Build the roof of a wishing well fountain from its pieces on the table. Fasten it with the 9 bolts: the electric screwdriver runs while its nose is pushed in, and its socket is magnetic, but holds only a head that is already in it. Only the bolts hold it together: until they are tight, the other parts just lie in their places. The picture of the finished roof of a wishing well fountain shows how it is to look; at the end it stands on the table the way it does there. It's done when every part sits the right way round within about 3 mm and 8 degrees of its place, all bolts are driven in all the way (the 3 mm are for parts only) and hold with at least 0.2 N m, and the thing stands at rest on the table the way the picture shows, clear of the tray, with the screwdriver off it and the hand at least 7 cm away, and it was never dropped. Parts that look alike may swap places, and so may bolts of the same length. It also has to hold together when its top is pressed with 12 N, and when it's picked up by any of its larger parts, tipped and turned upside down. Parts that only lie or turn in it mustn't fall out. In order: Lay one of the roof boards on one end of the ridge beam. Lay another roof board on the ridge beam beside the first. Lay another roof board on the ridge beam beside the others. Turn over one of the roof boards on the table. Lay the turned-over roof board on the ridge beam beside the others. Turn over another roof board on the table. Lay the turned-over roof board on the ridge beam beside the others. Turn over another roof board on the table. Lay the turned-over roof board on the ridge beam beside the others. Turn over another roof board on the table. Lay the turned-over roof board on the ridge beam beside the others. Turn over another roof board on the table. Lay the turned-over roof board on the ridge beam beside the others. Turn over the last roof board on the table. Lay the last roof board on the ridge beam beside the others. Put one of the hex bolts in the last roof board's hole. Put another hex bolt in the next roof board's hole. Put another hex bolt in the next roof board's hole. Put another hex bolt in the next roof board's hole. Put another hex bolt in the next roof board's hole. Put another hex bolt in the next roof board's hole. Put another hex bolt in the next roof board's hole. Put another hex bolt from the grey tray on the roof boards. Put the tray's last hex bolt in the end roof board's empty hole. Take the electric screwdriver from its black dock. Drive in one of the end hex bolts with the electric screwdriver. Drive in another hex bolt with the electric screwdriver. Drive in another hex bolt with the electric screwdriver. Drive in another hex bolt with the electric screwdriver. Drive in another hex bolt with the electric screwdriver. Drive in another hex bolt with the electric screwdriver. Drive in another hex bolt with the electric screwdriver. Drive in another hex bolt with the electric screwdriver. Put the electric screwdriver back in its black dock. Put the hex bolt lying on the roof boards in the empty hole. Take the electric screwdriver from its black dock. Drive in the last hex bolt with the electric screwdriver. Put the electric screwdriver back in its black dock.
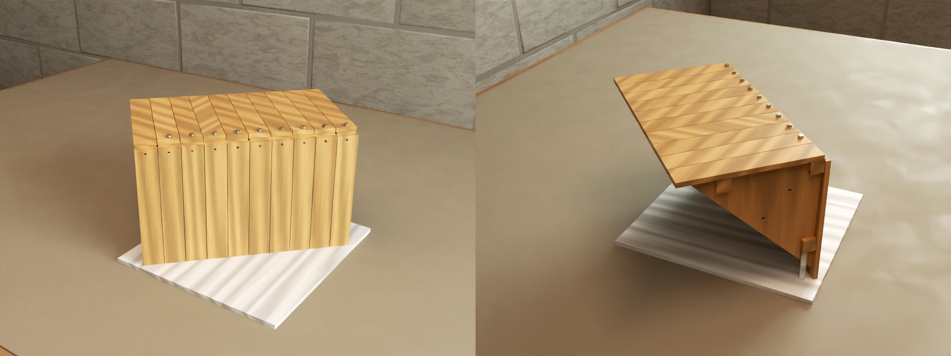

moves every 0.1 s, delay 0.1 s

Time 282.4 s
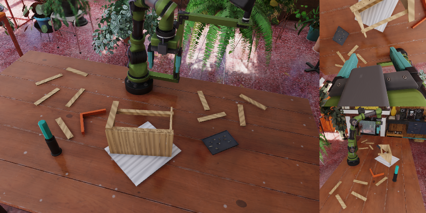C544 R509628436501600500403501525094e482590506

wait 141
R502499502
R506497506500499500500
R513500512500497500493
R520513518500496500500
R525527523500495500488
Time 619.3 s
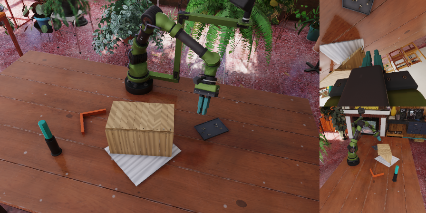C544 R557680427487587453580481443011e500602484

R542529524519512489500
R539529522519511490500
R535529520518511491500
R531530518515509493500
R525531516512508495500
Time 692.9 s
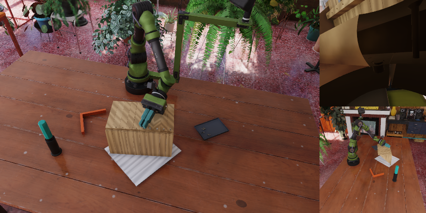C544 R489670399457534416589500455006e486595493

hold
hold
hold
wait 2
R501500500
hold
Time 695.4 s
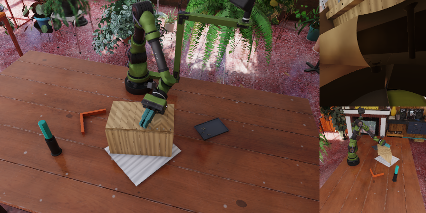C544 R489671399457534416589500454006e486595493

R500501500
R500499500
R500498500
hold
R499499499
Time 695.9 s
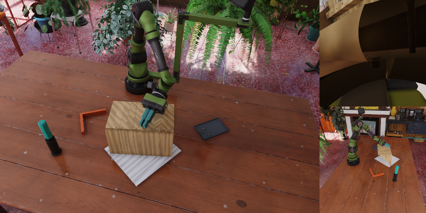C544 R489670399457534416589500455006e486594493

hold
R500499500
hold
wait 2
R505494502501500499500
R512486505503500498500
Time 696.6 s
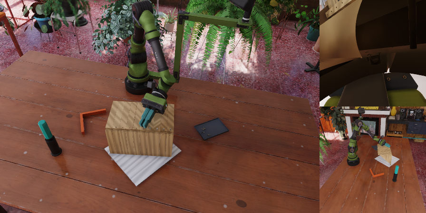C544 R489669399457535416589500455006e486594494

R525484510507500495500
R539489515511501492500
R548493518513501491500
R552497519514501490500
R552500520515501489500
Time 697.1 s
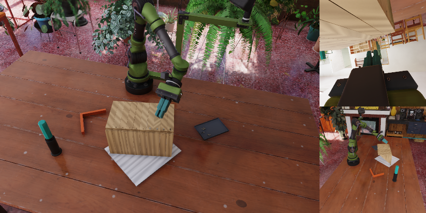C544 R510664408462556426588497453006e487592500

R553502520516501489500
R553504520517501489500
R553507520518502488500
R553513520519502487500
R552517520520502486500
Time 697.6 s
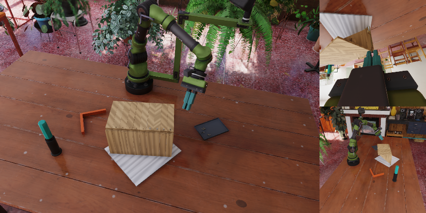C544 R539667421475584451586496450006e493596493

R551520520521502486500
R550522519521502487500
R545524518519502488500e513523470
R540526516517503489500
R532528512514503491500
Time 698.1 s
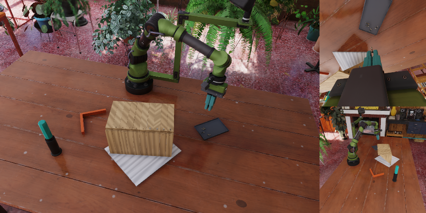C544 R564679433493599487583498445006e502607479

R525529511511502493500
R518527509508501494500
R513525506506501496500
R509524504504501497500
R507523503503500498500
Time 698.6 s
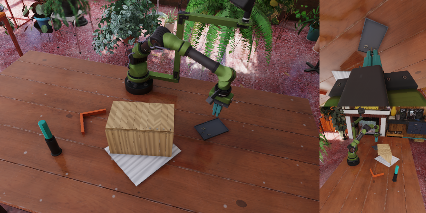C544 R573693438502600503582500443006e506615472

R504521501502500499500
R503518500
R502516501
R501515501
R499514500
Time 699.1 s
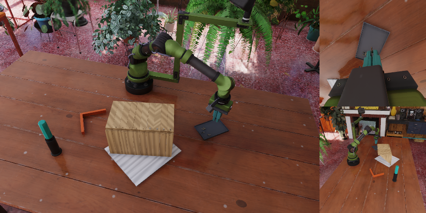C544 R575703438503600505582500443006e508620469

R499514500
R499514500501500499500
R499514501
R499514500500500500500
R500514500
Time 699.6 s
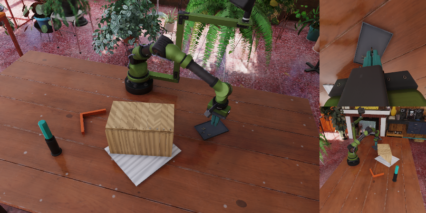C544 R574711438503600505582501443006e509622467

R500514500
R500513500
R500513500
R500512500500500500514
R500508500500500500505
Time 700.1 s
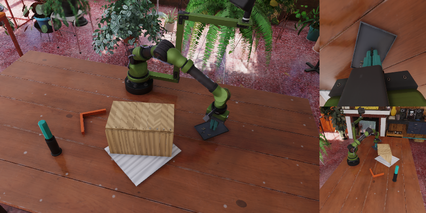C544 R574718438503600505582501443006e510626465

hold
hold
hold
hold
hold
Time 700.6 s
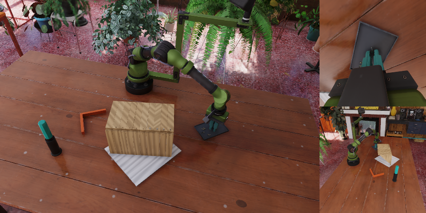C544 R575718438503600505582501443011e510626465

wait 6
R501498501
R503491504
R507484508
R511484514
R512489516
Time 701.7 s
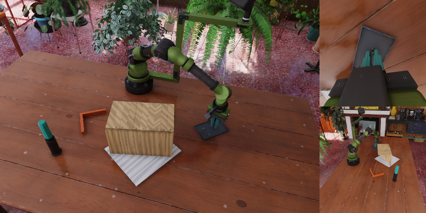C544 R577713442503600505582501443011e511623467

R509499512
R505506507
hold
hold
hold
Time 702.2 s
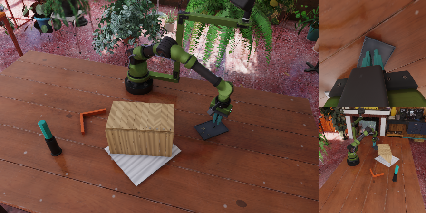C544 R580714446503600505582501443011e513623469

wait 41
R498501497
R493503490500501500500
R489505485500502500500
R487507484500502500500
R489508487500502500500
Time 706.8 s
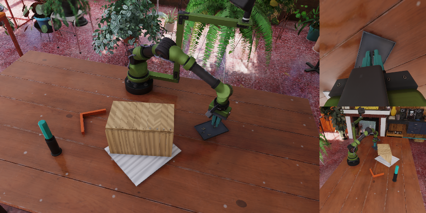C544 R576715441503600505581501441011e511624466

R495509492
R499508497
hold
hold
R500500500500500500489
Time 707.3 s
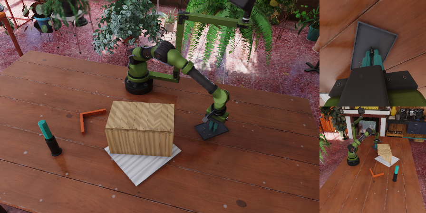C544 R574719438503600505580501440011e510626465

hold
hold
hold
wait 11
R500497500499500500500
R499486500497500502500
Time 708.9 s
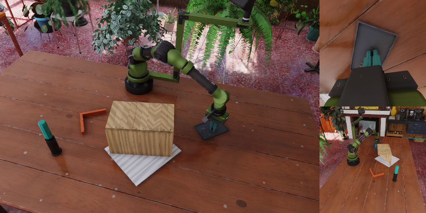C544 R574719438503600505580501440006e510626465

R499473499495499503500
R499460498492499504500
R498453497491499506500
R494450495490498507500
R489451493489498507500
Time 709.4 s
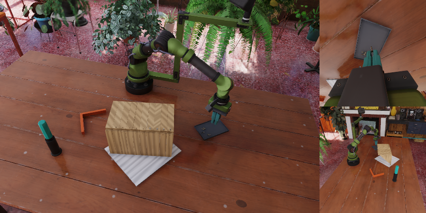C544 R574700437496600492581498442006e510614475

R482453491487498508500
R474457488486498509500
R466462486486498509500
R459468483486498509500
R455475482486498510500
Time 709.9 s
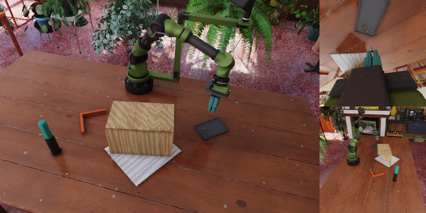C544 R560677430484593466584495446006e503602487

R453480482487498510500
R453482481487499509500
R452484481487499509500
R451488482486498510500
R451491482486498510500
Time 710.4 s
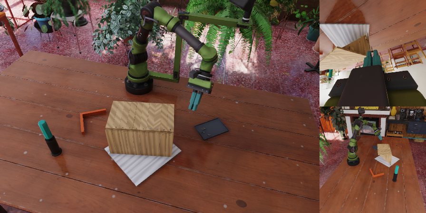C544 R535666418472577443587495450006e493594497

R452493482487499510500
R452495481487499510500
R452498482487499509500
R453501483487499509500
R456503484488499509500
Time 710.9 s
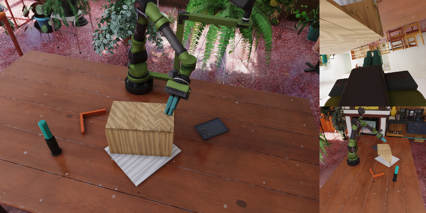C544 R509664407462554425588497453006e488592501

R461503485490499508500
R468504488492500506500
R475506491493500505500
R482507494495500504500
R488509497497500503500
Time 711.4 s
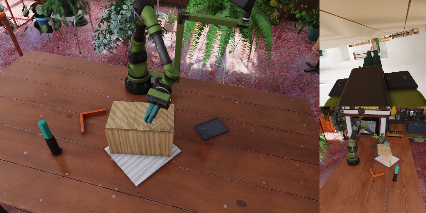C544 R491666399458536417589500454006e487593496

R495509499
R498508499
hold
hold
hold
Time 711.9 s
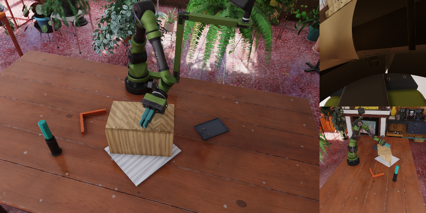C544 R489670398457534416589500454006e488594494

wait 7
R500501501
hold
hold
hold
hold
hold
R500501500
R499504500
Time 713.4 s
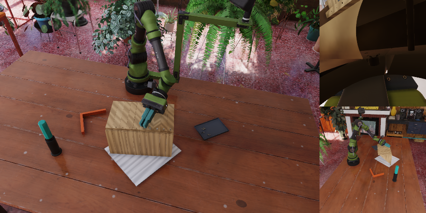C544 R489670399457534416589500454006e488594494

R499505501
hold
hold
hold
hold
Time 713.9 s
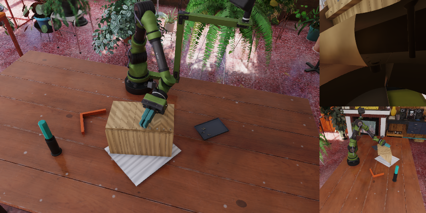C544 R489670399457533416589500455006e488595494

R499503500
R500500500
R500499500
hold
hold
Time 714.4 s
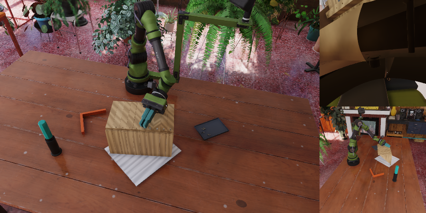C544 R489670399457534416589500454006e488594494

hold
hold
R500501500
R499503500
R498504501
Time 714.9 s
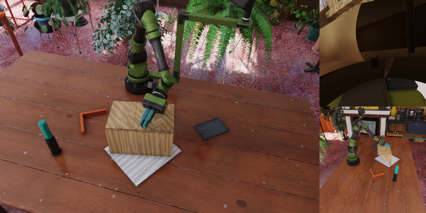C544 R489670399457534416589500454006e488594494

hold
R499503500
hold
hold
hold
